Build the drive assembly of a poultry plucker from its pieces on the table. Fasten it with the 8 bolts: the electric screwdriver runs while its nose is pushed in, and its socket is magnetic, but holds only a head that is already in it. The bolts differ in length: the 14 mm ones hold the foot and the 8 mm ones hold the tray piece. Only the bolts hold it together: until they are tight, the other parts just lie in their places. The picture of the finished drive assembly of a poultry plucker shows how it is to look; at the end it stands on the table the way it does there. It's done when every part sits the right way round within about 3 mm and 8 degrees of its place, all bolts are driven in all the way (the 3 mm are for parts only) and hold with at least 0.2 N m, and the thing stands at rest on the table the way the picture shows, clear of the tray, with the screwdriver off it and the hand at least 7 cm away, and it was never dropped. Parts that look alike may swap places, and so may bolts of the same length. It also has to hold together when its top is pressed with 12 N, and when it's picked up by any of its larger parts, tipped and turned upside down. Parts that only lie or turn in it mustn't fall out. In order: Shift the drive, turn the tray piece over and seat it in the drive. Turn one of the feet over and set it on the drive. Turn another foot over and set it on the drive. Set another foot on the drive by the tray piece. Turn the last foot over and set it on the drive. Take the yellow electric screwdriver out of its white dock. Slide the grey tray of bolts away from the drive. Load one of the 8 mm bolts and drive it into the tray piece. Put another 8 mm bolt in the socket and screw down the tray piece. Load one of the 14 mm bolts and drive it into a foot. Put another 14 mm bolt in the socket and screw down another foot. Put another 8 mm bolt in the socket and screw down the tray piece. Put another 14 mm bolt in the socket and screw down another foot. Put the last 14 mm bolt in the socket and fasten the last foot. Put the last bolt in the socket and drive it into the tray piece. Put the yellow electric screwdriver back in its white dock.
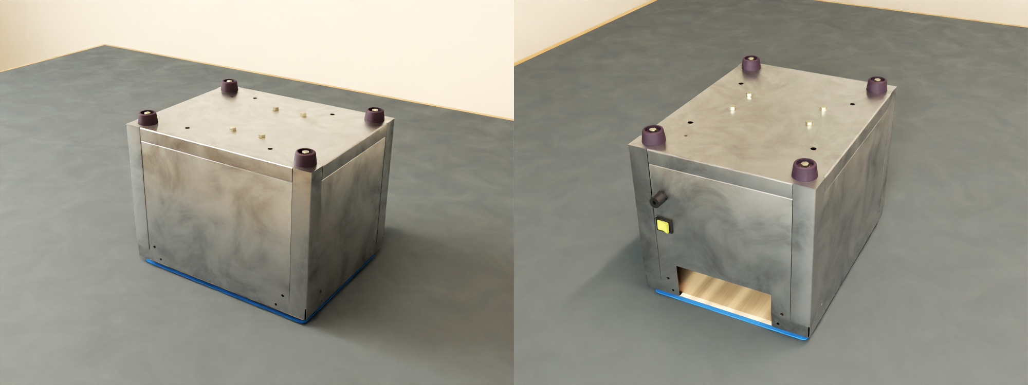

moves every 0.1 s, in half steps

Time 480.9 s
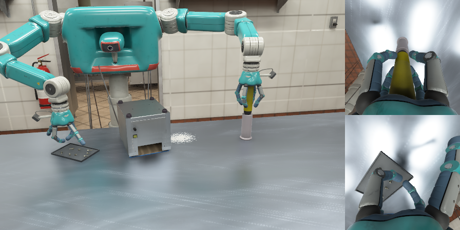C520 R397614489500600500548500587006t500491612i596500608m500510611r404500609e334535514 L574583505500600500580500440040t500527624i524500623m500473623r477500623e571511574

Lt500494500i494500500m500505500r505500500
Lt500494500i494500500m500505500r501500500
Lt500494499i499500499m500505499r500500499
Lm500501500
Lt500488494i480500490m500518492r520500491
Lt500478487i466500478m500532480r534500479
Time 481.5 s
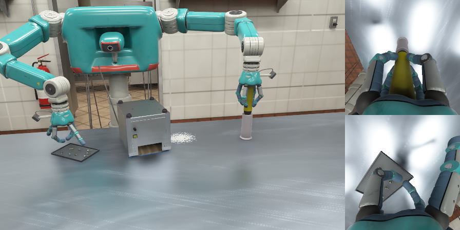C520 R397614489500600500548500587006t500491612i596500608m500510611r404500609e334535514 L574584505500600500580500440026t500519623i519500623m500479623r480500623e571511574

Lt500472480i459500468m500540469r541500469
Li460500469
Lt500473481m500538470r539500470
Lt500473482
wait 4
R500496500500498500500t500498500m500501500
R504496498500486500500 L499492502
R512494496500470500500 L501484503
R521492492500446500500 L502464501
